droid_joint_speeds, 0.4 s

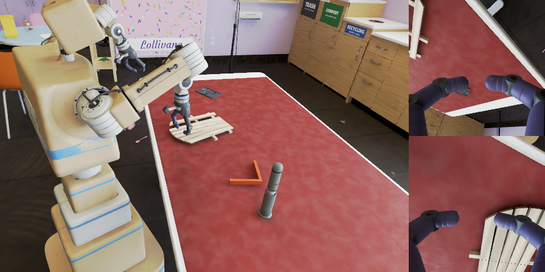R joints 119 7 -118 97 -64 23 88, 391 -118 115, -1 -2 -100, -2 100 -2, 39, tips 0 -28 131, 0 27 130. L joints 131 48 -99 131 -85 8 109, 399 292 241, 42 0 -91, -41 89 -20, 18, tips 0 17 130, 0 -17 131. Torso joints 419. Base. Camera -158 -943 758, 53 64 -56, 80 -60 6

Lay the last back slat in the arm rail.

[-0.01, -0.03, -0.01, -0.06, 0.00, 0.02, -0.03, 0.69, 0.000, 0.000, 0.000, 0.000, 0.000, 0.000, -0.02, 0.01, -0.01, -0.03, 0.01, -0.02, -0.05, 0.86, 0.000, 0.000, 0.000, 0.000, 0.000, 0.000, 0.000, -0.168, -0.138, 0.096]
